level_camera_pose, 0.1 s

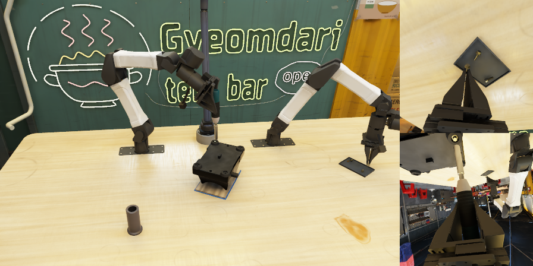R 62 509 1074, 79 53 -30, 35 2 94, 32. L 684 728 1048, 3 100 -3, -92 4 40, 3. Camera 761, 0 49 87, 100 -1 0
R515627519579553470535502594032 L671682512503600497408504540003

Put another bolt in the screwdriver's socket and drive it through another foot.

R515627519579553470535502594022 L671681512503600497408504540000
